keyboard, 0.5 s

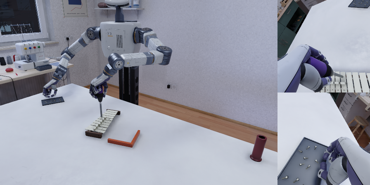R -648 601 1349, 13 95 -29, -90 0 -43, 0, tips 17 36 106, 19 58 108, 7 44 74, -10 40 66, -21 39 60. L -217 441 1027, 2 100 3, 99 -3 15, 27, tips 14 -23 124, 23 -65 125, 6 -65 125, -10 -44 56, -22 -42 51. Base. Camera 617, 0 38 93, 100 -1 0

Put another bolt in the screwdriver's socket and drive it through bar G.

L> d14 r11 s4 q18 x15
